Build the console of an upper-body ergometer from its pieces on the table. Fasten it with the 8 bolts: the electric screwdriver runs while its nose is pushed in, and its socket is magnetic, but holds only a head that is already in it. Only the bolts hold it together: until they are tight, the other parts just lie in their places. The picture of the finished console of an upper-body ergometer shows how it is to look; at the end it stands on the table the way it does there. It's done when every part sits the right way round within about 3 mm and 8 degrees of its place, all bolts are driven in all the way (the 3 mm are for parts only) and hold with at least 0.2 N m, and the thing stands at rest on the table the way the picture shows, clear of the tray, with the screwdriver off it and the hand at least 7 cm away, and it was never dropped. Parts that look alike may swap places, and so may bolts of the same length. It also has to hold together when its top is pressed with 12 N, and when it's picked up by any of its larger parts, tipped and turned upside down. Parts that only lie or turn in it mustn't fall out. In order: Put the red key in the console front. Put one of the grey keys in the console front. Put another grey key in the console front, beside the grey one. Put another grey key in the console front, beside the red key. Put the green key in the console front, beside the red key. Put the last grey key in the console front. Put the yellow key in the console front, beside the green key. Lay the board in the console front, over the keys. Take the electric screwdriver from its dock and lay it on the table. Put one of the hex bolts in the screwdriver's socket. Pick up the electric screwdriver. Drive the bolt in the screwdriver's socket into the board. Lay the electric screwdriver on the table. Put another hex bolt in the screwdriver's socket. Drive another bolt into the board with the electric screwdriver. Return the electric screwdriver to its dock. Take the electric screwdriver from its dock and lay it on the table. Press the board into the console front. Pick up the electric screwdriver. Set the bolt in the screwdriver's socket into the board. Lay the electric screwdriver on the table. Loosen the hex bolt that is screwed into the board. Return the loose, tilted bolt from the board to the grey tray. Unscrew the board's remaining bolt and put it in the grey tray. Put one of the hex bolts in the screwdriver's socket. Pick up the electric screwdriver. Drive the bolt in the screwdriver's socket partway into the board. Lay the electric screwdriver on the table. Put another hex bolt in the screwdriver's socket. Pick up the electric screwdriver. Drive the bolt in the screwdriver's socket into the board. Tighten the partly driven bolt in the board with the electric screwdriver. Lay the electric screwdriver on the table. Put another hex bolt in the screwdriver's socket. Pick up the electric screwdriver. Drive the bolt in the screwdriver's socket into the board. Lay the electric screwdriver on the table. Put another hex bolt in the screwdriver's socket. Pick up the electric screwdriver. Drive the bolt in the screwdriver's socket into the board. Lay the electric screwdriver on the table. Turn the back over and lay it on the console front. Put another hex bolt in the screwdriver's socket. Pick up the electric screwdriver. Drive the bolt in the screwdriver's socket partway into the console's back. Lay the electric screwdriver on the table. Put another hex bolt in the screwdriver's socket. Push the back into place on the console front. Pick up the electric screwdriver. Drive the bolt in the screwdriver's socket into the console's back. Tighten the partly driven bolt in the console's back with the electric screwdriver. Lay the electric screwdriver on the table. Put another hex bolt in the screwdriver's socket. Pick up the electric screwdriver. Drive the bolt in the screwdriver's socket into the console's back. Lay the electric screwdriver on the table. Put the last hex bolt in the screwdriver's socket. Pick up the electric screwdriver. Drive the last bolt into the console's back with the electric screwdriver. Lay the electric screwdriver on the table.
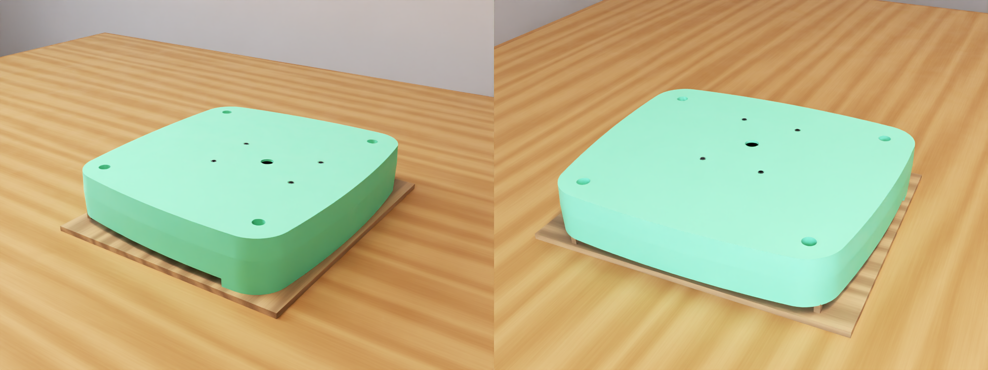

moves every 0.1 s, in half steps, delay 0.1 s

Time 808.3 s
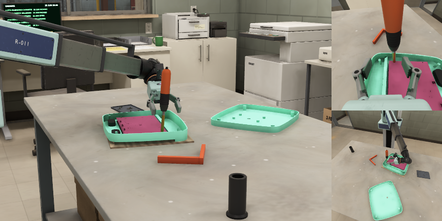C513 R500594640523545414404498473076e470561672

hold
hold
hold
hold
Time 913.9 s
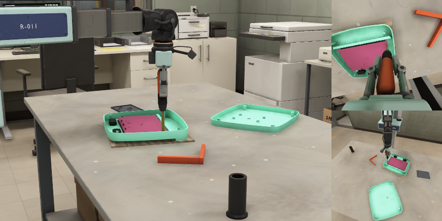C513 R496578634500600499508499400030e477518618

R498506501
R498504501
R498506501
R496502501
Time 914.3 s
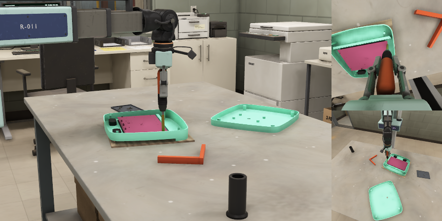C513 R496578634500600500508500400029e477519618

hold
R498504501
hold
hold
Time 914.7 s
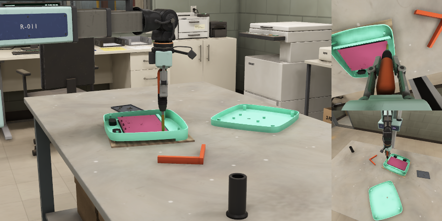C513 R496578634500600500508500400030e477518618

hold
hold
R496502501
hold
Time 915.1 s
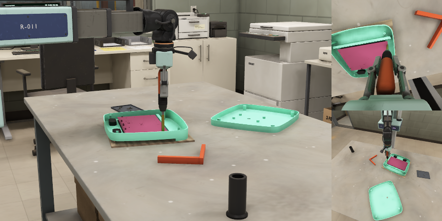C513 R497578634499600500509500400030e478519618

hold
hold
hold
hold
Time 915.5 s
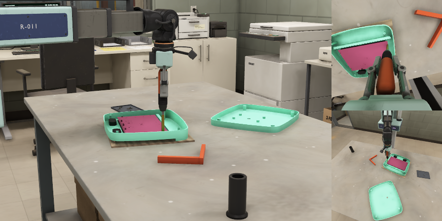C513 R497578634499600500508500400030e478518618

R494504502
hold
hold
hold
